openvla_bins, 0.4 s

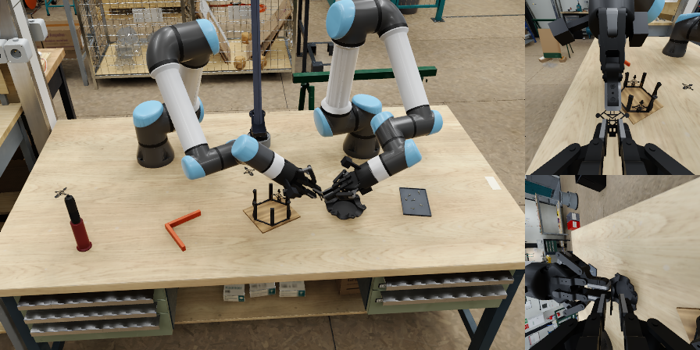R 159 49 1567, 77 47 43, -63 64 44, 17. L 217 58 1578, -84 46 30, -5 -61 79, 13. Camera 1168, -1 -79 -61

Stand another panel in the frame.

129 127 127 128 128 128 0 128 128 128 128 128 128 31
